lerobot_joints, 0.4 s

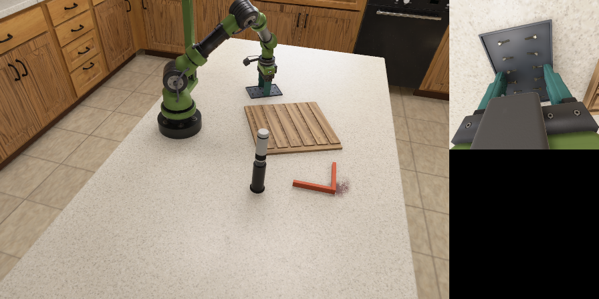R joints -24 45 41 100 -54 58 37, 259 356 17, 0 0 -100, 50 -86 0, 66. Camera 465 -930 772, -22 72 -66, 95 30 1
{"j1.pos": -23.6, "j2.pos": 45.3, "j3.pos": 41.4, "j4.pos": 100.1, "j5.pos": -53.5, "j6.pos": 57.9, "j7.pos": 36.7, "grip.pos": 70}

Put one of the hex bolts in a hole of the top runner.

{"j1.pos": -22.8, "j2.pos": 44.1, "j3.pos": 42.2, "j4.pos": 99.2, "j5.pos": -51.8, "j6.pos": 60.8, "j7.pos": 35.3, "grip.pos": 62}
